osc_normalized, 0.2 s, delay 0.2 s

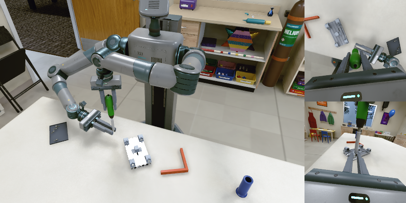R 487 -81 71, 9 98 -16, 100 -9 0, 16. L 487 -71 240, 0 0 -100, 43 -90 0, 36. Base. Camera 1135 379 889, -73 -27 -63, -35 94 1

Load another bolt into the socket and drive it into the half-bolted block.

[-0.001, 0.002, 0.000, 0.000, 0.000, 0.000, 0.75, 0.009, 0.008, 0.109, 0.000, 0.000, 0.000, 0.59, 0.000, 0.000, 0.000]
